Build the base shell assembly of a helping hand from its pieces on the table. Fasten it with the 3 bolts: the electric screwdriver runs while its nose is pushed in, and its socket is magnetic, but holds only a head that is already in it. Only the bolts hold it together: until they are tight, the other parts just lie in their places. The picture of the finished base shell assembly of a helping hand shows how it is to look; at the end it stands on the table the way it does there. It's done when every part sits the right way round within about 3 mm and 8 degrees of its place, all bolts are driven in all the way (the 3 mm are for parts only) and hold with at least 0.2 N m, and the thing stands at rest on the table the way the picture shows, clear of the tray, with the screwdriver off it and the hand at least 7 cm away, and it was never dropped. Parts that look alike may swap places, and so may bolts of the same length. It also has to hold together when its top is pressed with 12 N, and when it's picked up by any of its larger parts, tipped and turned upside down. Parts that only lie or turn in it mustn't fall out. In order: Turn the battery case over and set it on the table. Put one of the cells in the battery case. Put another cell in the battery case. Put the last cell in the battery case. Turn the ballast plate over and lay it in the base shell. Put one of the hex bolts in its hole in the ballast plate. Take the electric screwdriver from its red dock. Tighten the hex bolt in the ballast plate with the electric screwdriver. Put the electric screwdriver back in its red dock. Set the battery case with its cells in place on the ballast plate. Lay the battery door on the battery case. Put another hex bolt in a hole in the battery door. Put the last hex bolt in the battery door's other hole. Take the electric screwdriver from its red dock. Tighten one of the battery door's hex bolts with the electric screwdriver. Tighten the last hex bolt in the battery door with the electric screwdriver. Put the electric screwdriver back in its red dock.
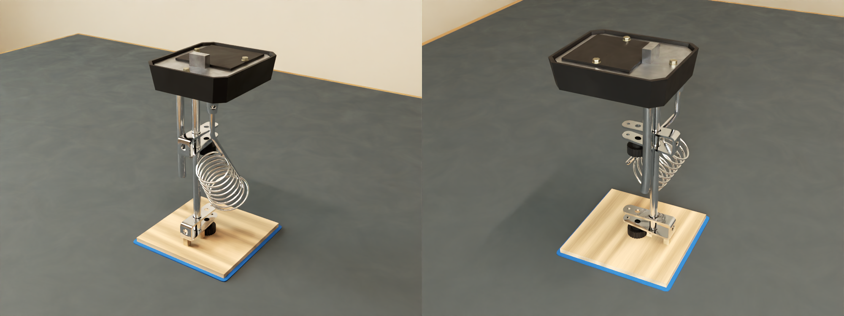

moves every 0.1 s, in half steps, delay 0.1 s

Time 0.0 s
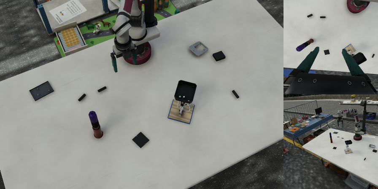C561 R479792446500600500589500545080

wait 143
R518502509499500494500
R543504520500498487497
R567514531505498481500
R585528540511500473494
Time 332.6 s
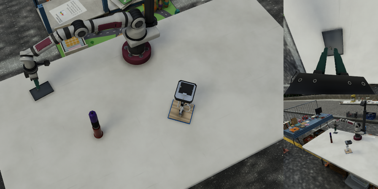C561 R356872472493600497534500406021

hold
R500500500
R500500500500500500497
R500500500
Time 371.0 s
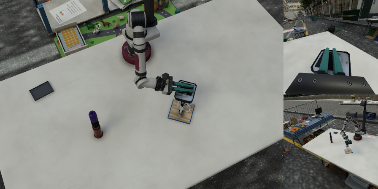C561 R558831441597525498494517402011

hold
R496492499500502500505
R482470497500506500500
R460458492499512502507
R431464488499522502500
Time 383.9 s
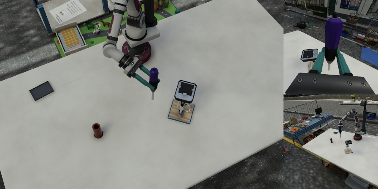C561 R516797427580533451449497414034

R600480544500470500500
R598484547500468500500
R594488552500468500500
R584498549502470497500
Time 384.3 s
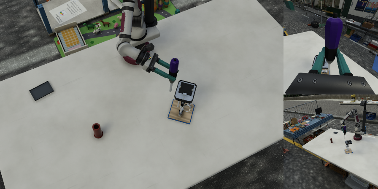C561 R540793438590535472472496404034

R568510539504474498500
R545516524504482498500
R525516514504490498500
R511510506
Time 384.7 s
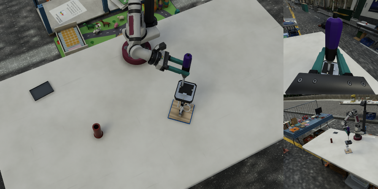C561 R550795444593534485484499401034

hold
hold
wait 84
R492500497502500497500
R486500495505500494500
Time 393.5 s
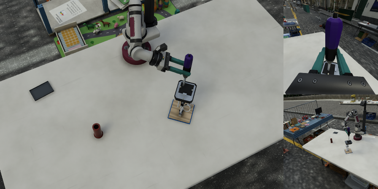C561 R551796444593534486485500401034

R484502491508500493500
R484504491508500493500
R485504493506500492500
R488502493506500492500
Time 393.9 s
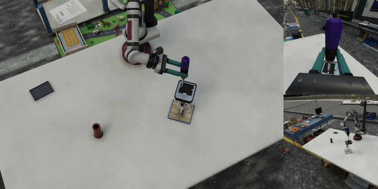C561 R547797443595530488486506401034

R486500492508500493500
R486502492508500493500
R485502493506500492500
R486502495505500494500
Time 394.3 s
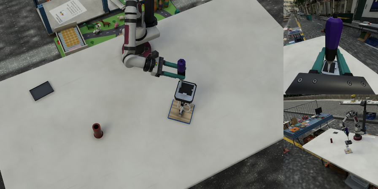C561 R544798441596525490486512402034

R494502498
R500504500
hold
hold
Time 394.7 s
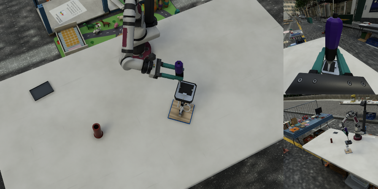C561 R543799441597523490486514402034

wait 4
R499502502
hold
R500504500
hold
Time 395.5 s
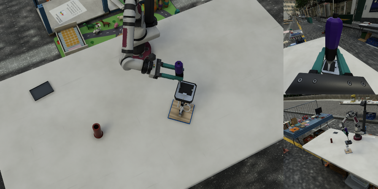C561 R543799441597523490486514402034

R500504500
hold
hold
hold
